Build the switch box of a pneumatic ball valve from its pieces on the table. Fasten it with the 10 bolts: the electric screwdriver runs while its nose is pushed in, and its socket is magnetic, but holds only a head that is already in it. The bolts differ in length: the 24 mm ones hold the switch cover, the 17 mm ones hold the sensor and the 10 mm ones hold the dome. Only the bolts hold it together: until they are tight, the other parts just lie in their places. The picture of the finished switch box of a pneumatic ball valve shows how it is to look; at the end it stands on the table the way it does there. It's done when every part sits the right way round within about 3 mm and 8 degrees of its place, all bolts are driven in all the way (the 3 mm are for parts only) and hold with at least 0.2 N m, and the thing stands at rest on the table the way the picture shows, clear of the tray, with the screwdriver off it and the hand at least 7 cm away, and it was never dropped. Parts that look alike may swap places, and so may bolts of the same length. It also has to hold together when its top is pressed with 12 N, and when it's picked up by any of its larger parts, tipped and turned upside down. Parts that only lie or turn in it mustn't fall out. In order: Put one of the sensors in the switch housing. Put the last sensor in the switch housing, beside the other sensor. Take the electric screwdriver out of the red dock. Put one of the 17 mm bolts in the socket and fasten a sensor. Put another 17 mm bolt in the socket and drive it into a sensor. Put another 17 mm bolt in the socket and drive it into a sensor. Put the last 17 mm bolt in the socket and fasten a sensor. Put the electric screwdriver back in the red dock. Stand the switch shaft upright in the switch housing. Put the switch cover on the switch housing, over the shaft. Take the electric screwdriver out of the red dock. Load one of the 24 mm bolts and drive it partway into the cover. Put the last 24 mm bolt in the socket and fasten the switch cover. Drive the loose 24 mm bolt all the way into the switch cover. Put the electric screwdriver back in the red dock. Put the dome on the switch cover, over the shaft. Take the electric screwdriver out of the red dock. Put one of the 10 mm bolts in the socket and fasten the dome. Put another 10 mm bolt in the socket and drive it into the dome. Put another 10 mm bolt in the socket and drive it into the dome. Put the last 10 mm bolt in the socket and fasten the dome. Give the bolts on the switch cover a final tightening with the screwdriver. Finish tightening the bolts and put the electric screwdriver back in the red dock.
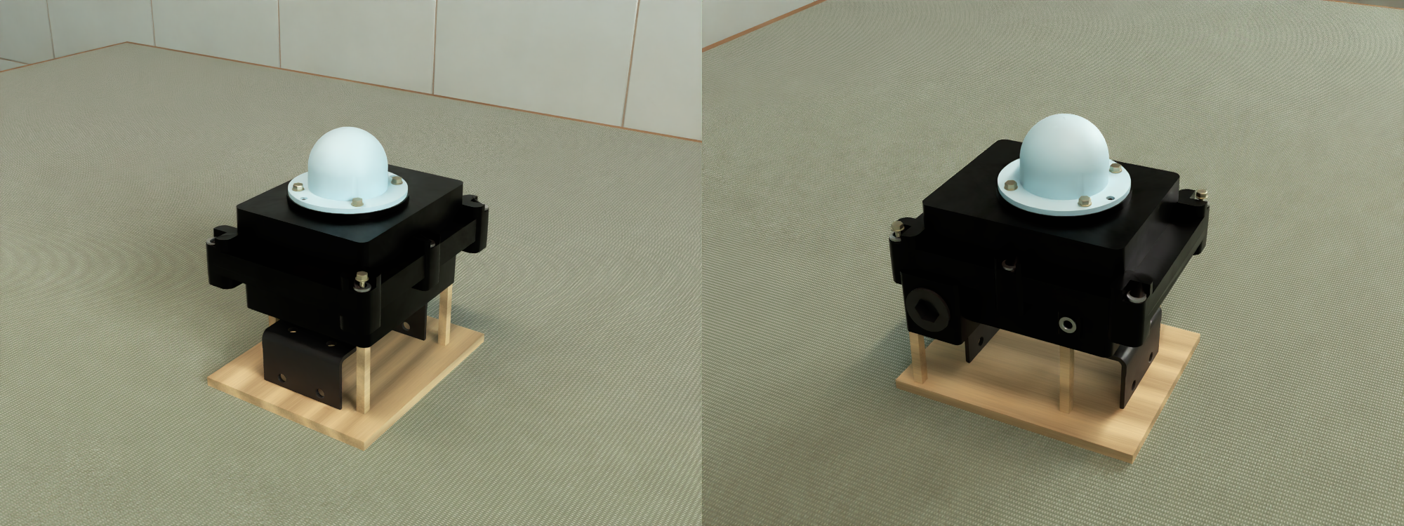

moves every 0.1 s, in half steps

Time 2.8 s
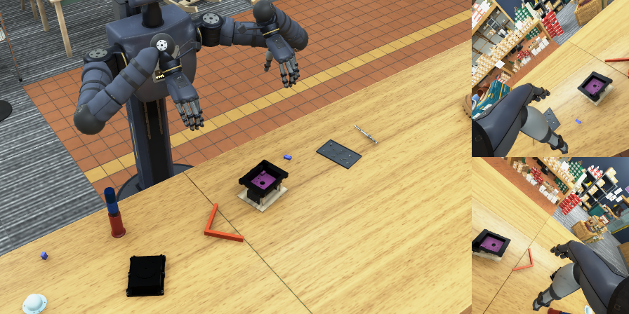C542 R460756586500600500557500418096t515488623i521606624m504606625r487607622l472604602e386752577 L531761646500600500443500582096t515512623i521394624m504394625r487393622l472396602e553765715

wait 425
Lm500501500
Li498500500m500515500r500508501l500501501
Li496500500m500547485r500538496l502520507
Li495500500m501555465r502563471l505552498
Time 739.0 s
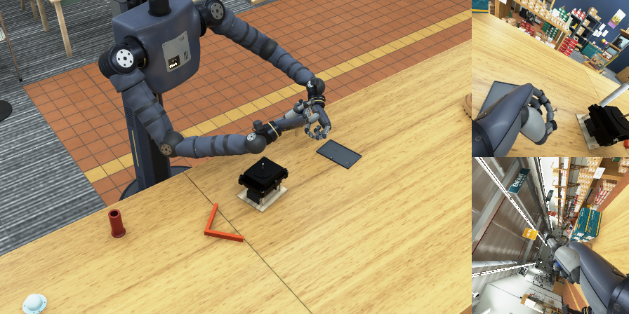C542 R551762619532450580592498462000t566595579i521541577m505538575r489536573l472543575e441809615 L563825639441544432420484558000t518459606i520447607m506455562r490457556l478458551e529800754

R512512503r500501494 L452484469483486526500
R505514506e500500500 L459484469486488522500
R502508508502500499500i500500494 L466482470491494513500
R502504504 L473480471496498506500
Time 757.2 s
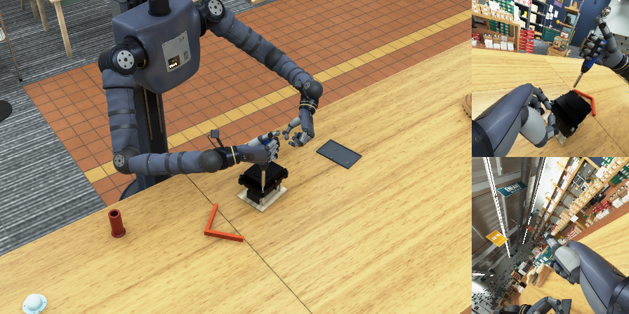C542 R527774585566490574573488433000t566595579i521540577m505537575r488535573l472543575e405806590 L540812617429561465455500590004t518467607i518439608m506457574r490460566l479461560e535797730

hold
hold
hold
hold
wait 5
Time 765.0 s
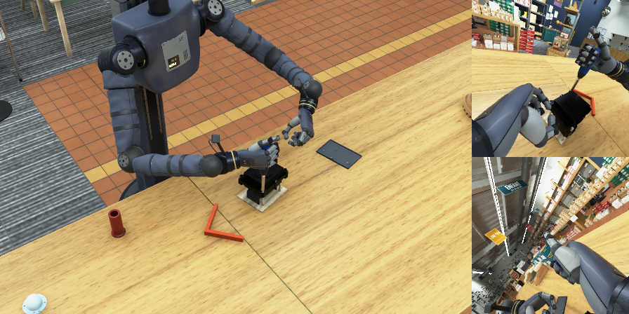C542 R527781586567492574573486433000t567594579i521540577m505537575r489535573l472543575e407811596 L540811618429561465455501590004t518467607i518439608m506457574r490460566l479461560e535797730

R502516499
hold
hold
R501516497
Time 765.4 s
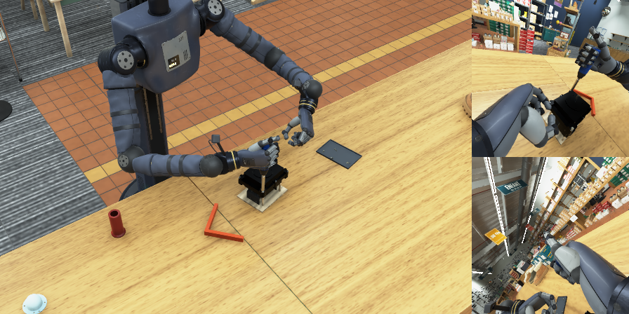C542 R527781586567492574573486433000t567594579i521540577m505537575r489535573l472543575e407811596 L540811618429561465455501590004t518467607i518439608m506457574r490460566l479461560e535797730

hold
R502516499
hold
hold
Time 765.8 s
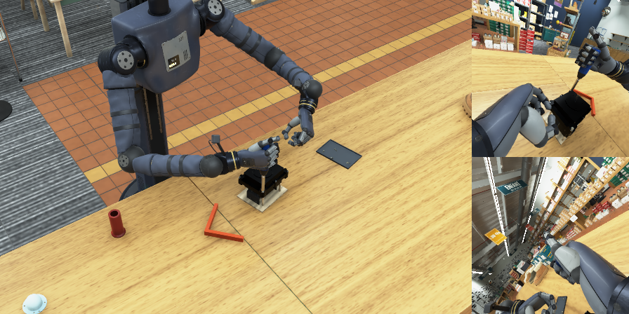C542 R527781586567492574573486433000t567594579i521540577m505537575r489535573l472543575e408811596 L540811618429561465455501590004t518467607i518439608m506457574r490460566l479461560e535797730

hold
hold
hold
hold
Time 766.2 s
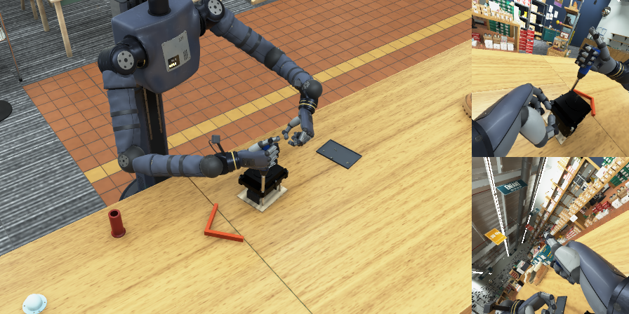C542 R527781586567492574573487433000t567594579i521540577m505537575r489535573l472543575e408811596 L540811618429561465455501590004t518467607i518439608m506457574r490460566l479461560e535797730

R502516499
hold
hold
hold
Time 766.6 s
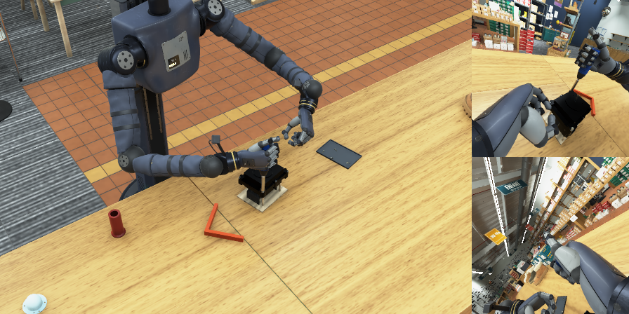C542 R527781586567492574573487433000t567594579i521540577m505537575r489535573l472543575e408811597 L540811618429561465455501590004t518467607i518439608m506457574r490460566l479461560e535797730

R502516499
hold
R500516500
hold
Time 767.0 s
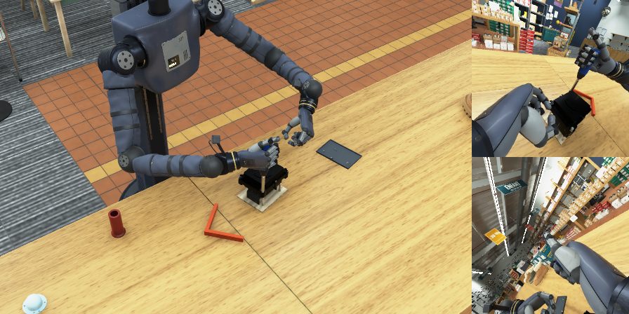C542 R527781586567492574573486433000t567594579i521540577m505537575r489535573l472543575e407812597 L540811618429561465455501590004t518467607i518439608m506457574r490460566l479461560e535797730

R502516499m500501493
hold
Rr500501494
hold
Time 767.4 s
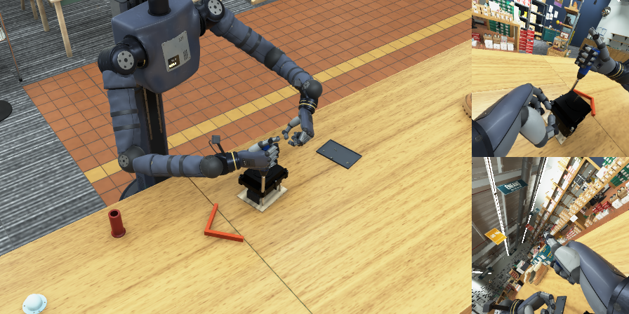C542 R527781586566493574573486433000t567594579i521540577m505537574r489534572l472543575e408812597 L540811618429561465455501590004t518467607i518439608m506457574r490460566l479461560e535797730

Ri501500494m500502493
Rr500501494l500499497
hold
R500518500i500500494
